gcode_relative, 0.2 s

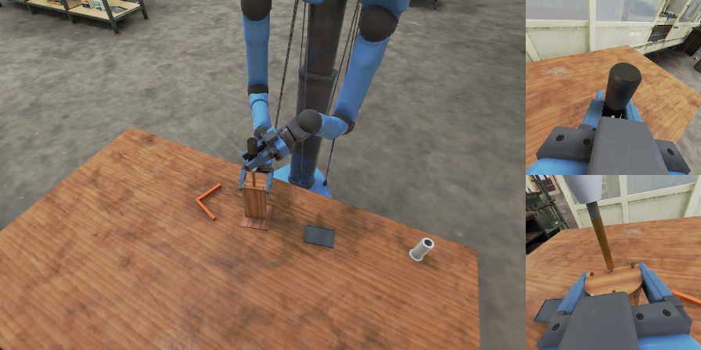R 549 -3 953, 91 27 -30, 28 -96 -1, 86. L 562 -10 1110, 68 -62 -40, -67 -74 1, 35. Base. Camera 1073 289 1724, -59 -29 -76, -43 90 -1

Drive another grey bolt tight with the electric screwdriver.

T1 G91 G1 X0.0 Y0.0 Z0.0 A0.0 B0.0 C0.0 S76.4
T2 G91 G1 X-0.3 Y-1.6 Z0.0 A0.0 B0.0 C0.0 S0.0
